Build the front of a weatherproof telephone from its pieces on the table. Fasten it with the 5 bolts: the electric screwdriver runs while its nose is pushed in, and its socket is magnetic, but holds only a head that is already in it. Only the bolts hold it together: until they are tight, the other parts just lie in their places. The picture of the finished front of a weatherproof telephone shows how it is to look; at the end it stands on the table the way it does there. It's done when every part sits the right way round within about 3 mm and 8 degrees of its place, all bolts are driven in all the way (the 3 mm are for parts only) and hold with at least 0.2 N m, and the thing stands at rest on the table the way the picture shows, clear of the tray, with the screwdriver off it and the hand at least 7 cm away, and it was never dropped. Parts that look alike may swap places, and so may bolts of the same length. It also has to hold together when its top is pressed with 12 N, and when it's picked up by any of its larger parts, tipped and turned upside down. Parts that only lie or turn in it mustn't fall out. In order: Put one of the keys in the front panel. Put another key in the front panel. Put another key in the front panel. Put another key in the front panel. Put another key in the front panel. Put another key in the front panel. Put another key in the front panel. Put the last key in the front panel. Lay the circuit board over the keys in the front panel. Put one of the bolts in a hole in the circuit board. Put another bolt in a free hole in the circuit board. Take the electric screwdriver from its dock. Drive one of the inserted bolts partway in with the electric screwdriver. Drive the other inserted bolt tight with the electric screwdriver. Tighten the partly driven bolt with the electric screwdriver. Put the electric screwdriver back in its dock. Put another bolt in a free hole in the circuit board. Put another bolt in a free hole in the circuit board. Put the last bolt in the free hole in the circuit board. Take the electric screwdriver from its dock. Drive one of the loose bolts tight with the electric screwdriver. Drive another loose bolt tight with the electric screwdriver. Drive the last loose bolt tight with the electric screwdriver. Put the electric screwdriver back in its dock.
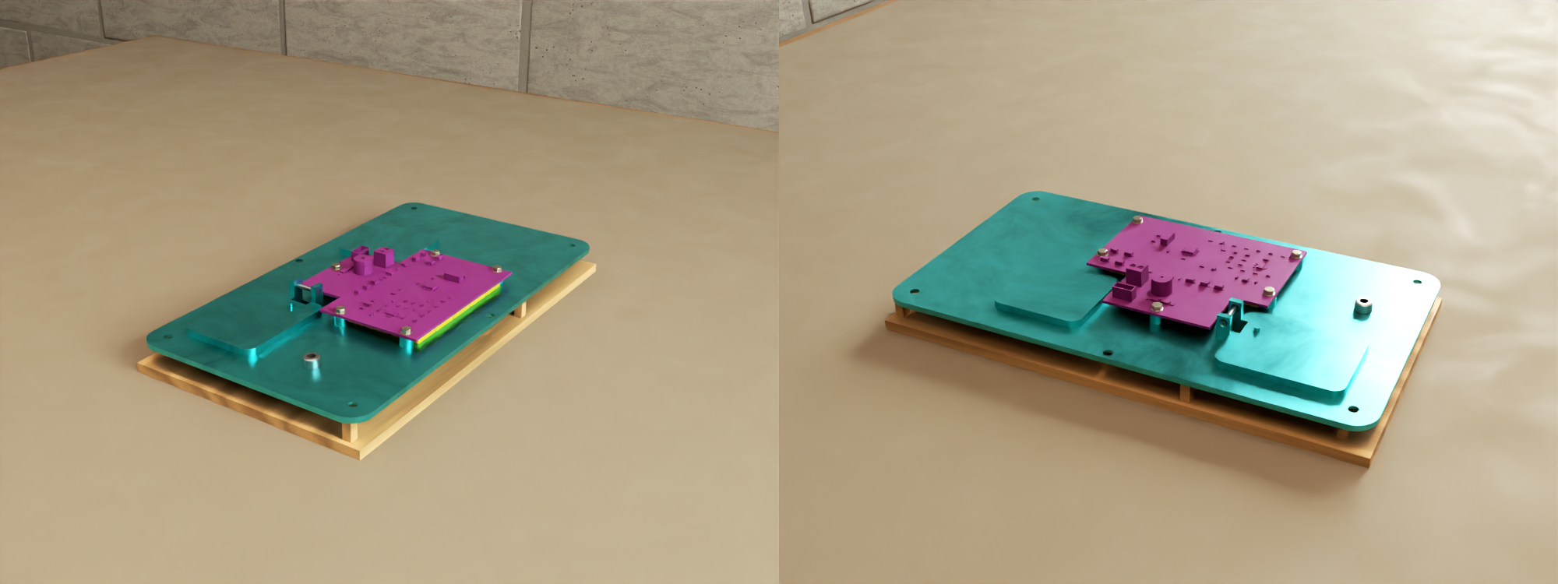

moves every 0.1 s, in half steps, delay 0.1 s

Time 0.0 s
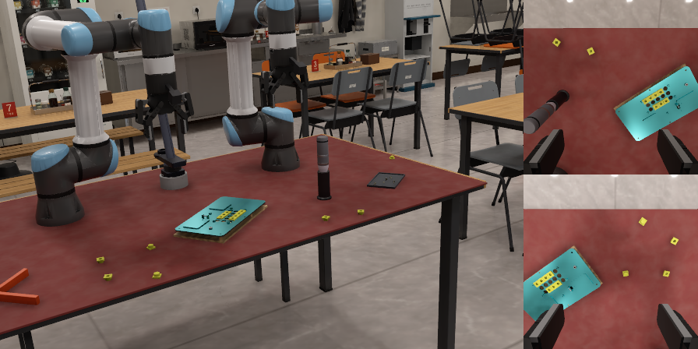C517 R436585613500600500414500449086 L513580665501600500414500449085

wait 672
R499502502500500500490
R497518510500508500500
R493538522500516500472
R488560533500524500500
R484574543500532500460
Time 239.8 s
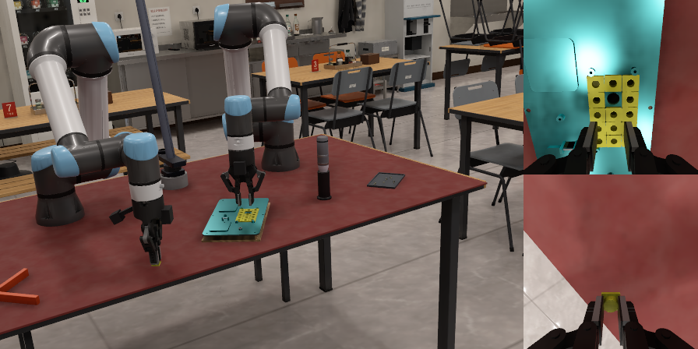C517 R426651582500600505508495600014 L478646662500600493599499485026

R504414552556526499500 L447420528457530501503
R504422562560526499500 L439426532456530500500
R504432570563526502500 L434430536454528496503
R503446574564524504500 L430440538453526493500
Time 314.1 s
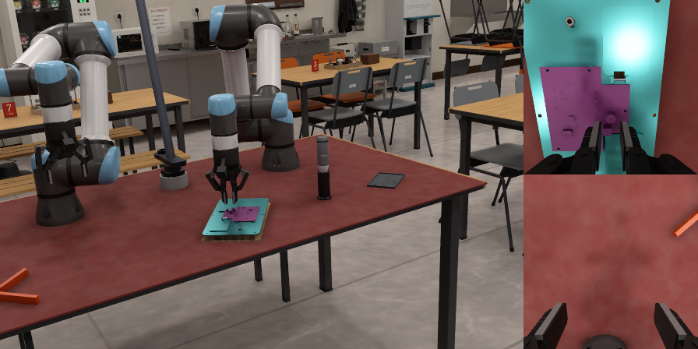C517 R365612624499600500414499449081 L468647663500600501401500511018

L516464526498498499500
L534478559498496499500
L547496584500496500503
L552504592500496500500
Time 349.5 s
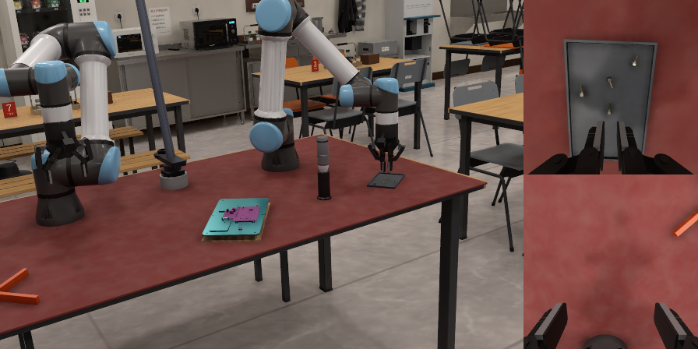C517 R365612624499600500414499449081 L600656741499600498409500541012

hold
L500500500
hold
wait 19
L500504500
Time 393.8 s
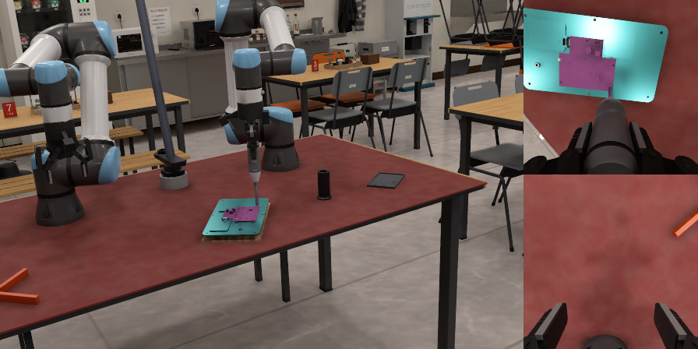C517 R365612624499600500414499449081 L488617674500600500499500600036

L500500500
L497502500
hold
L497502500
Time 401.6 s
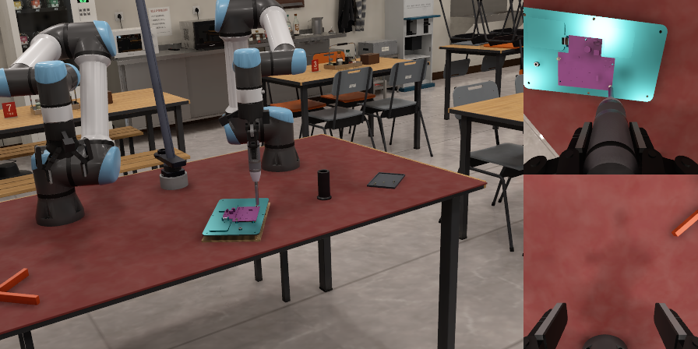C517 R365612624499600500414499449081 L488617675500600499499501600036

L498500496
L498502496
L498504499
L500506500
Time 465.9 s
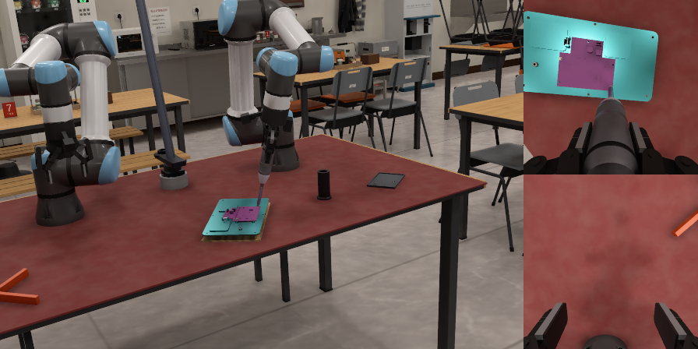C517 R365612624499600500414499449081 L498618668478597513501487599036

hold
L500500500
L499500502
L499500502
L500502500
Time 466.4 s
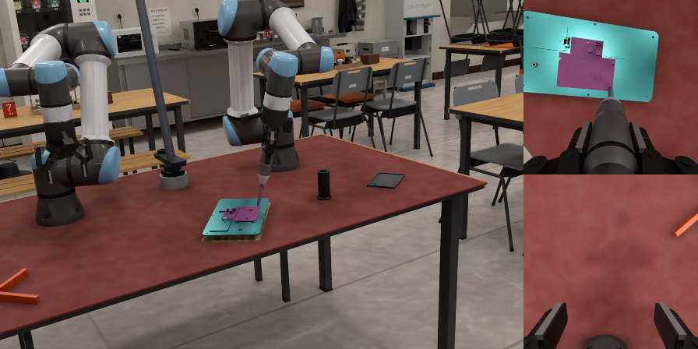C517 R365612624499600500414499449081 L497619668478597513501487599036

L500498500
hold
hold
hold
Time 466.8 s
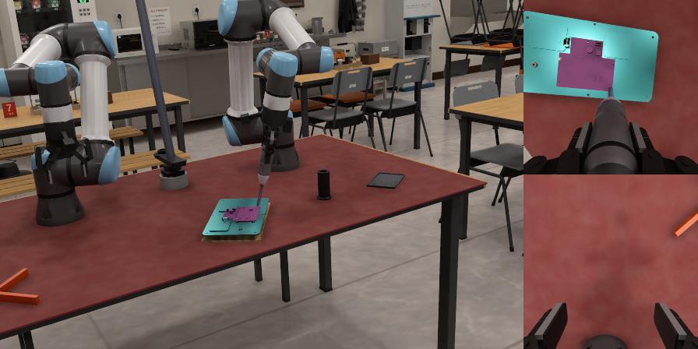C517 R365612624499600500414499449081 L497619668478597513501487599036

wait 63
L500500500
hold
L498500499
L500500500
hold
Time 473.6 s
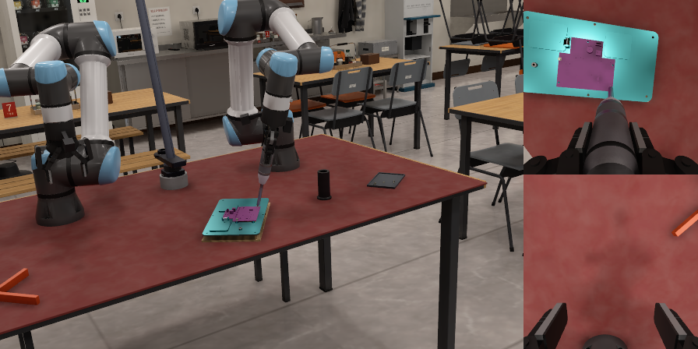C517 R365612624499600500414499449081 L497619668478597513501487599036

L502502501
hold
L499502502
hold
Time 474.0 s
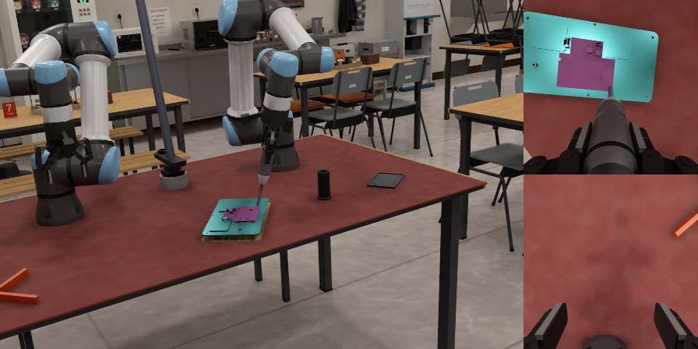C517 R365612624499600500414499449081 L498619668477596513501487599036

hold
hold
hold
hold
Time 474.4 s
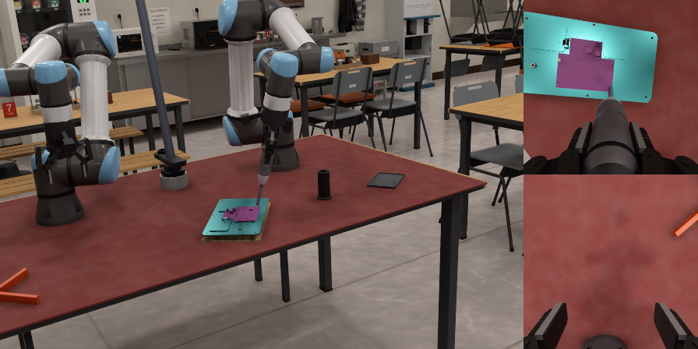C517 R365612624499600500414499449081 L497619669477596513501486599036

hold
hold
hold
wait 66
L497500500
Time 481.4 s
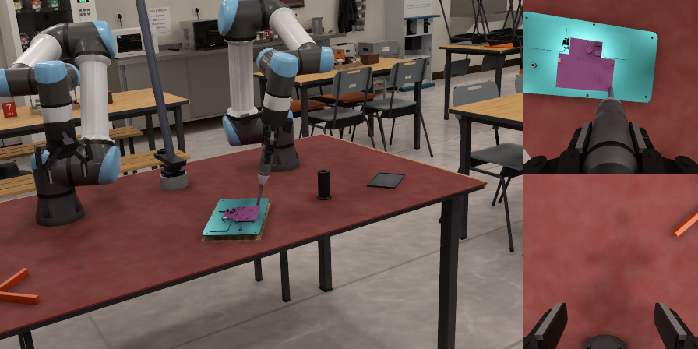C517 R365612624499600500414499449081 L497619669477596513501486599036

L495498504498500496500
L491498506495500494500
L488496506494500491500
L485496507495500489500
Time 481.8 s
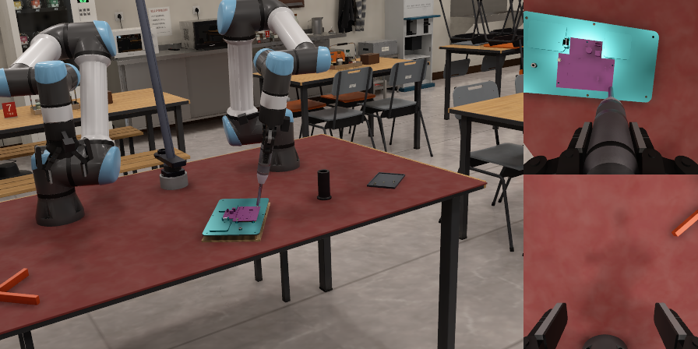C517 R365612624499600500414499449081 L496618670481597511500489599036

L484496508494500488500
L483498510492500487500
L483498510491500489500
L483498510492500487500
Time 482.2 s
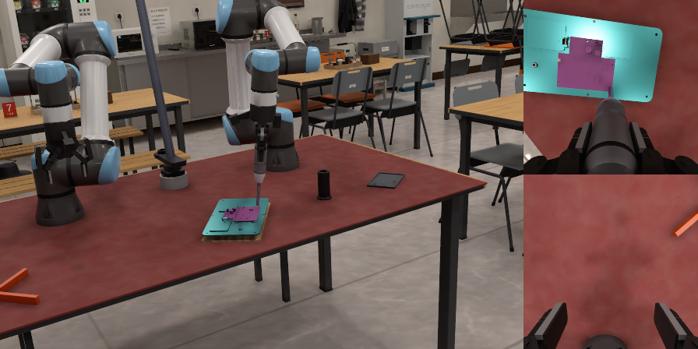C517 R365612624499600500414499449081 L492618671490599506499493600036

L483498510494500488500
L484498508493500490500
L487500508494500491500
L489500505495500494500
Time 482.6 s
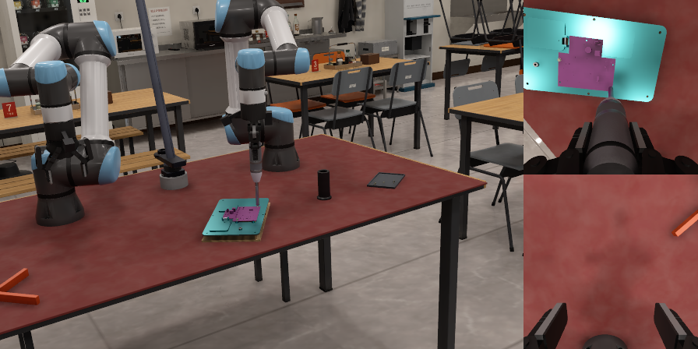C517 R365612624499600500414499449081 L489617673499600501499499600036

L493500502498500496500
L496500502
L496498502500500500500
hold
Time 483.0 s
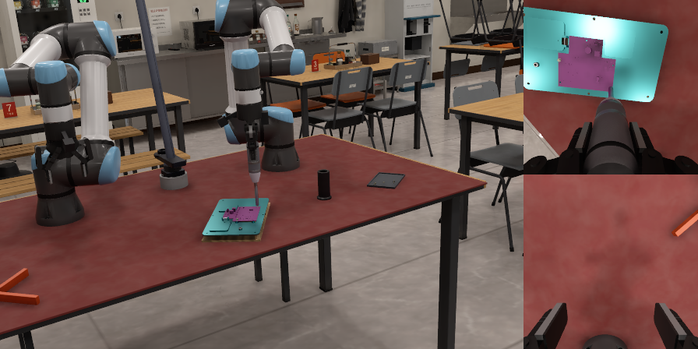C517 R365612624499600500414499449081 L487618674501600500499500600036

L500500500
hold
hold
hold
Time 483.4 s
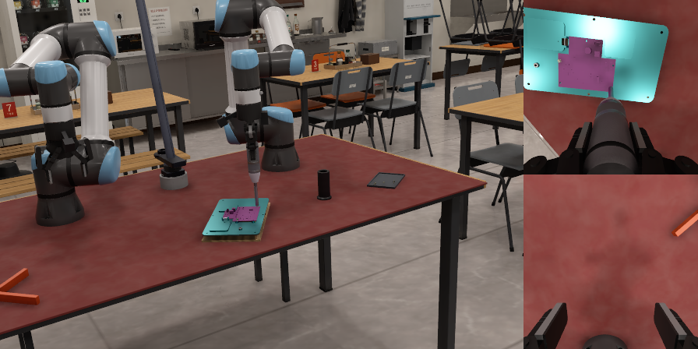C517 R365612624499600500414499449081 L487618674502600500499500600036

hold
hold
hold
hold
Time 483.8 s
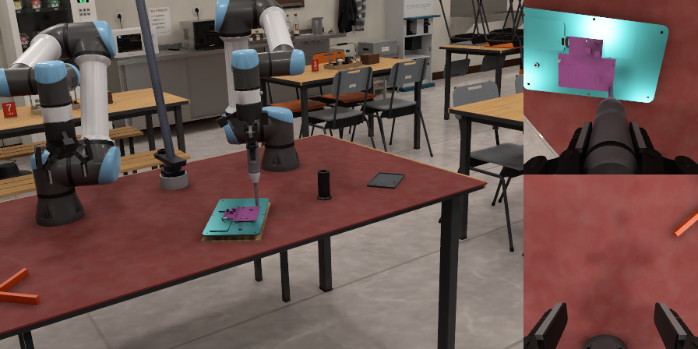C517 R365612624499600500414499449081 L487618674502600500499500600036

hold
hold
hold
hold
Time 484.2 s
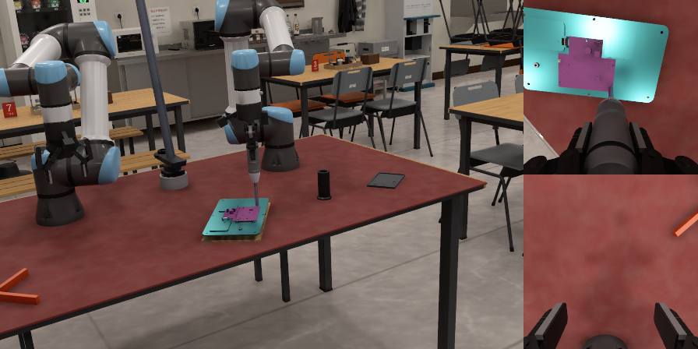C517 R365612624499600500414499449081 L487618674502600500499500600036

hold
hold
hold
hold
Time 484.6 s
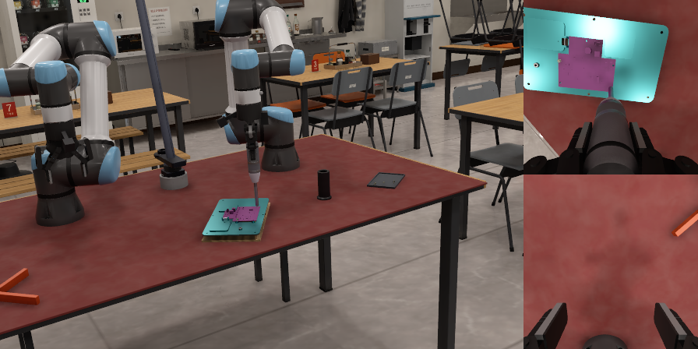C517 R365612624499600500414499449081 L487618674502600500499500600036

hold
hold
hold
hold
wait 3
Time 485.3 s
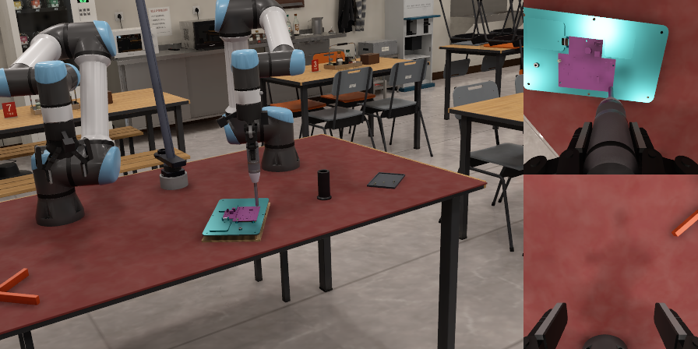C517 R365612624499600500414499449081 L487618674502600500499500600036

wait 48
L500500500
L500502500
L500504500
L500508500
L500510500
L500510500
hold
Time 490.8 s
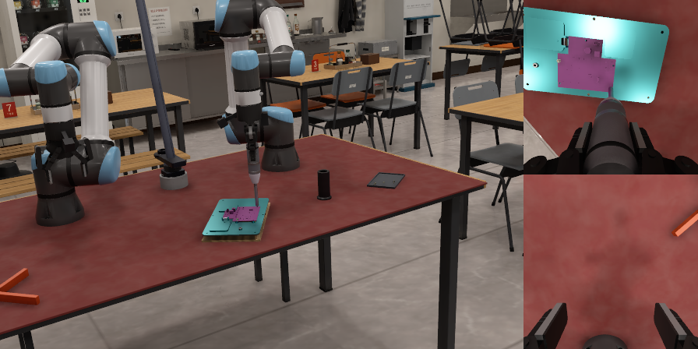C517 R365612624499600500414499449081 L487619674501600500499500600036

L500508500
hold
L502508501
hold
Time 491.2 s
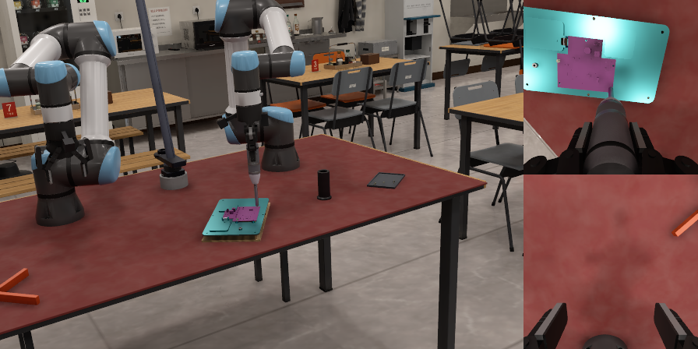C517 R365612624499600500414499449081 L487619674501600500499500600036

hold
hold
L500504500
L500500500
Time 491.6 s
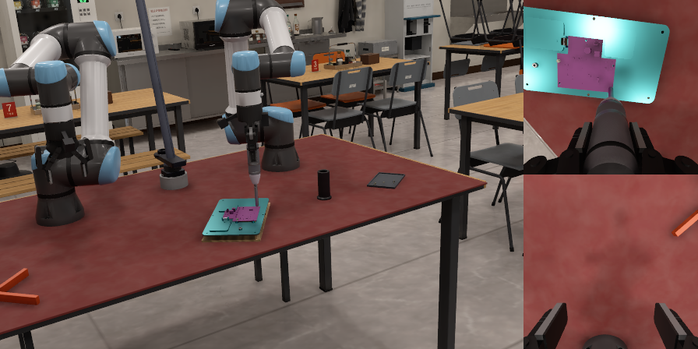C517 R365612624499600500414499449081 L487619674501600500499500600036

L500498500
L500498500
hold
L500500500
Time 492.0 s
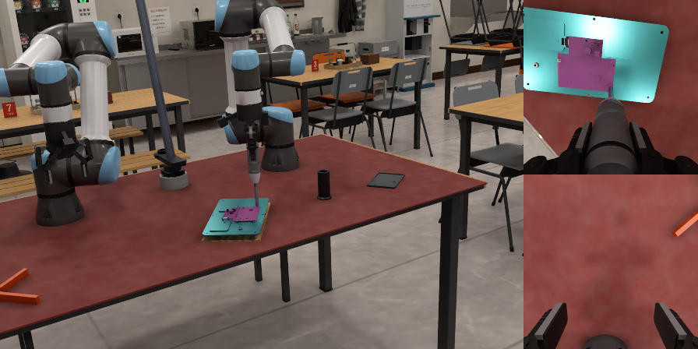C517 R365612624499600500414499449081 L487618674501600500499500600036

hold
hold
hold
hold
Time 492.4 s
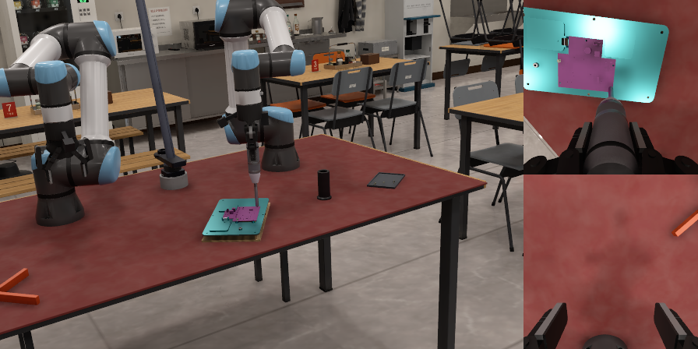C517 R365612624499600500414499449081 L487618674501600500499500600036

hold
hold
hold
hold
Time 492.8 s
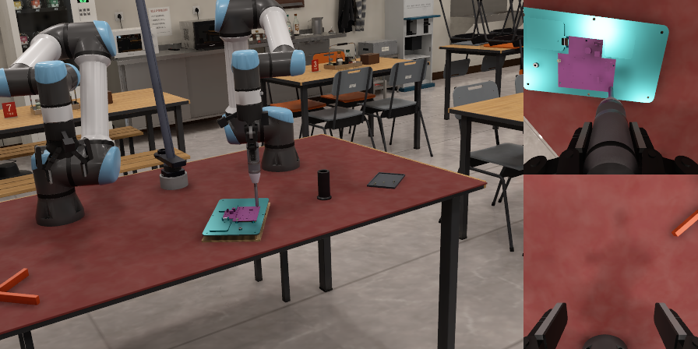C517 R365612624499600500414499449081 L487618674501600500499500600036

hold
hold
hold
hold
hold
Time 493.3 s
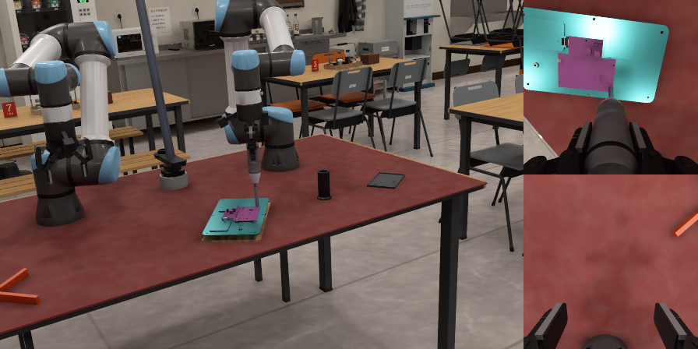C517 R365612624499600500414499449081 L487618674501600500499500600036

hold
hold
hold
hold
hold
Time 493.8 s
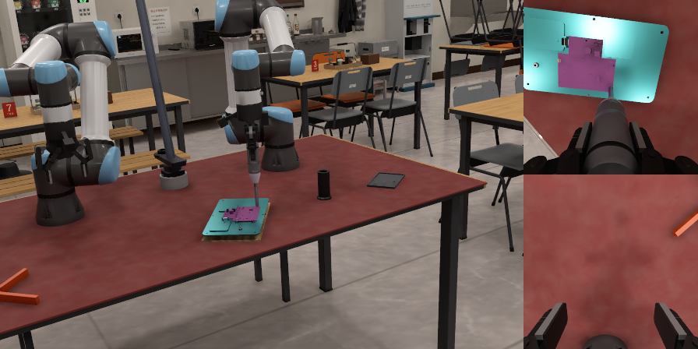C517 R365612624499600500414499449081 L487618674501600500499500600036

hold
hold
hold
hold
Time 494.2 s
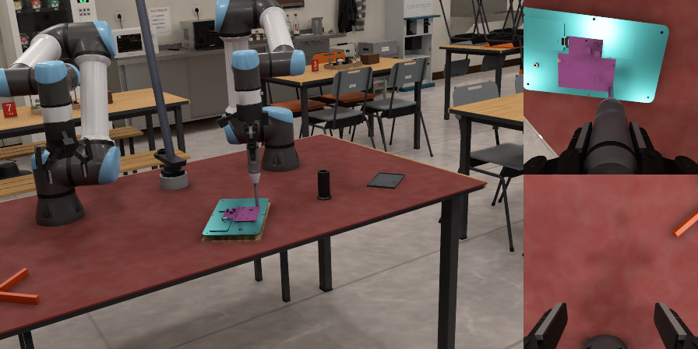C517 R365612624499600500414499449081 L487618674501600500499500600036

hold
hold
hold
hold
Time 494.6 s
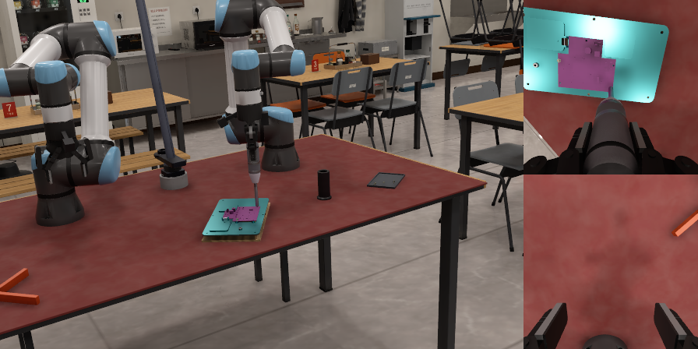C517 R365612624499600500414499449081 L487618674501600500499500600036

hold
hold
hold
hold
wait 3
